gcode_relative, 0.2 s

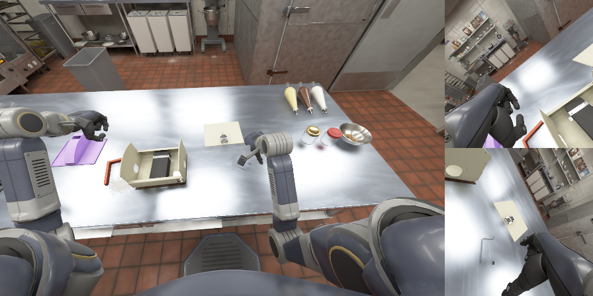R 468 -167 140, 10 -24 -97, 93 38 0, 70, tips 15 -11 123, 16 103 125, 6 44 75, -10 40 66, -21 39 60. L 504 397 263, 14 0 -99, -99 0 -14, 3, tips 18 -34 106, 18 -60 108, 6 -44 74, -10 -40 66, -21 -39 60. Base. Camera 107 -4 672, 59 -5 -80, -7 -100 0

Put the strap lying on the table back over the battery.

T1 G91 G1 X-3.7 Y16.1 Z-19.8 A-7.8 B-3.5 C12.8 S66.6
T1 M100 (index) -0.8 -1.5 0.2
T2 G91 G1 X0.0 Y0.0 Z0.0 A0.0 B0.0 C0.0 S3.2
